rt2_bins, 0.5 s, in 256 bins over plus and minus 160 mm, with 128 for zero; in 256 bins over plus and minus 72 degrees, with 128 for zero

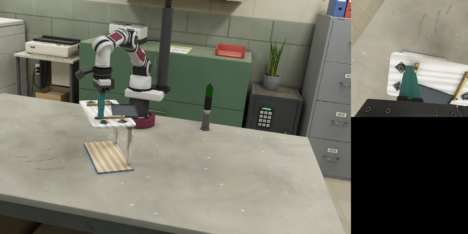R 536 4 213, 0 0 -100, -78 -63 0, 0. Camera 1778 473 669, -94 -15 -32, -19 98 9

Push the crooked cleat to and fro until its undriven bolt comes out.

0 128 128 124 128 128 128 255
